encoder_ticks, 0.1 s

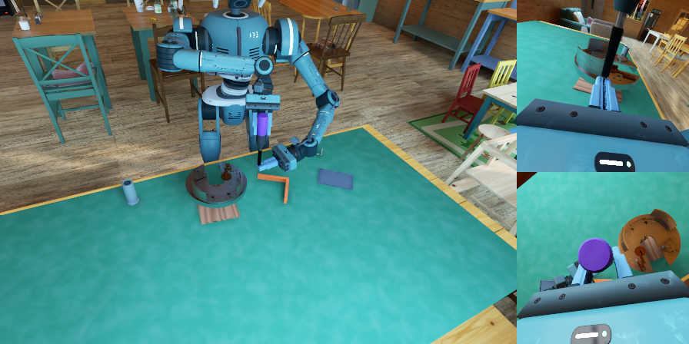R joints 101 8 -95 91 -115 87 -88, 534 28 303, 57 -8 -82, -13 -99 0, 35. L joints 38 34 -55 79 -47 40 -90, 527 37 143, 25 -95 -17, -97 -26 0, 3. Torso joints 419. Base. Camera 1368 -167 876, -73 17 -66, 18 98 6
3192,2134,966,3079,745,3037,1044,35,2477,2436,1425,2950,1512,2507,1026,3,419,0,0,2048

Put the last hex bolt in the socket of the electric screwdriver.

3194,2099,962,3043,750,3086,1125,1,2476,2436,1427,2951,1514,2507,1025,0,419,0,0,2048
